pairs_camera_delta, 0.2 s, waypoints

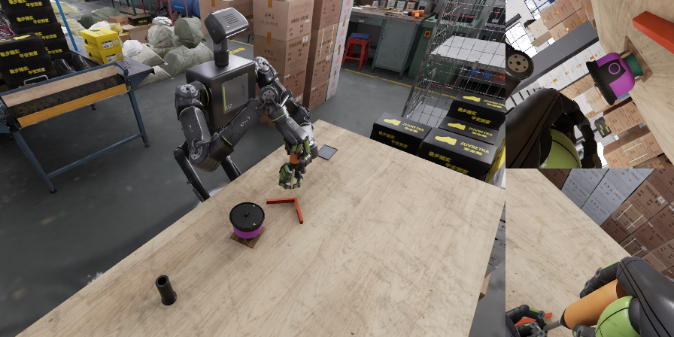R 149 -52 971, 3 77 64, 82 35 -46, 28, tips 14 24 124, 24 67 125, 6 67 125, -10 43 56, -21 41 51. L 149 78 1067, 4 74 -67, 100 -2 5, 0, tips 18 -39 106, 20 -52 108, 6 -45 64, -10 -42 58, -22 -42 52. Base. Camera 884, -1 -77 -64

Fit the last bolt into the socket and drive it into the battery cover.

R: position x=+0 y=-3 z=-2 grip=-15 thumb thumb_x=+2 thumb_y=+21 thumb_z=-6 index index_x=-2 index_y=-11 index_z=-3 middle middle_x=+0 middle_y=-10 middle_z=-3 ring ring_x=+0 ring_y=+0 ring_z=+0 little little_x=+1 little_y=-1 little_z=+1 | L: position x=+0 y=+0 z=+0 thumb thumb_x=+0 thumb_y=-4 thumb_z=-2 index index_x=+0 index_y=+3 index_z=-2 middle middle_x=+0 middle_y=+0 middle_z=+0 ring ring_x=+0 ring_y=+0 ring_z=+0 little little_x=+1 little_y=+1 little_z=+0 | base forward=+0 left=+0 turn_left=+0.0
